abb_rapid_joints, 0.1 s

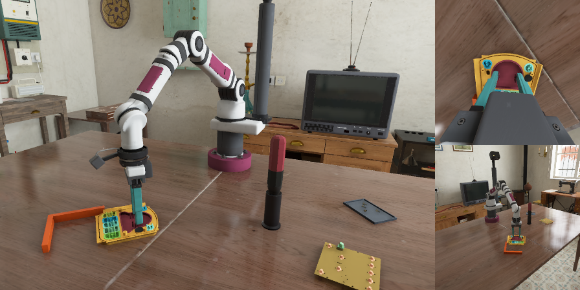R joints 9 55 77 -14 55 -158, 487 -74 28, 0 0 -100, 71 70 0, 42. Camera 1018 343 416, -89 -34 -30, -37 93 2
MoveAbsJ [8.8,55.1,77.2,-14.3,54.9,-158.2], vmax, fine, tool0;
g_MoveTo 41.9;

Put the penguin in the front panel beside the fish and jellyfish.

MoveAbsJ [8.8,55.0,77.2,-14.4,55.0,-158.2], vmax, fine, tool0;
g_MoveTo 56.9;
